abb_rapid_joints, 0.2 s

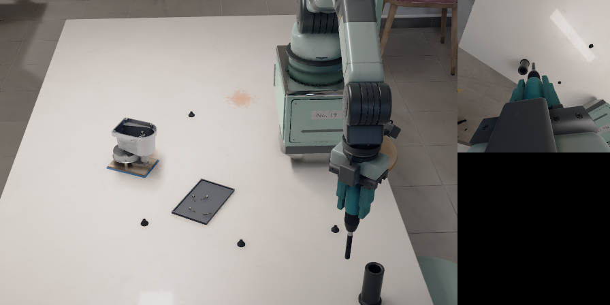R joints -89 49 0 70 0 62 38, 16 572 249, 0 0 -100, 77 -63 0, 35. Camera 282 1589 1091, -3 -82 -57, -100 4 -1
MoveAbsJ [-88.7,48.6,-0.2,69.9,0.0,61.5,37.9], vmax, fine, tool0;
g_MoveTo 34.6;

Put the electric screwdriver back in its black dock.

MoveAbsJ [-92.7,50.3,0.0,68.0,-0.2,61.7,38.1], vmax, fine, tool0;
g_MoveTo 0.0;
